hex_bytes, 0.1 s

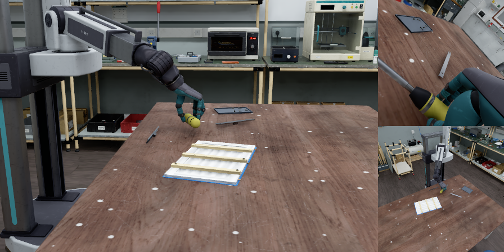R 3 357 1440, 0 100 1, 93 -1 37, 28, tips 16 24 122, 21 66 123, 4 66 123, -12 66 120, -28 62 108. Base. Camera 1165, 0 26 97, 100 0 0

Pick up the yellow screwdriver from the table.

80980676C800800800DBE800800800800800800800800800800800800800800800800800800
